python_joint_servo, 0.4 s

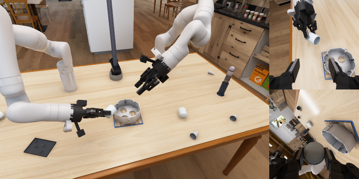R joints -23 54 -17 97 -56 70 16, 515 -149 915, -8 93 -37, -60 -34 -72, 42. L joints -21 38 -53 96 -20 43 97, 504 18 1026, 0 -72 -69, -97 17 -17, 60. Camera 1028 -170 1438, -76 24 -61, 28 96 2
right.servo_j([-0.400, 0.947, -0.293, 1.696, -0.972, 1.214, 0.285])
right.gripper.move(0.042)
left.servo_j([-0.370, 0.669, -0.917, 1.671, -0.348, 0.743, 1.689])
left.gripper.move(0.060)

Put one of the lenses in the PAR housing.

right.servo_j([-0.383, 0.960, -0.261, 1.731, -1.087, 1.261, -0.068])
right.gripper.move(0.030)
left.servo_j([-0.355, 0.766, -0.931, 1.694, -0.433, 0.639, 1.656])
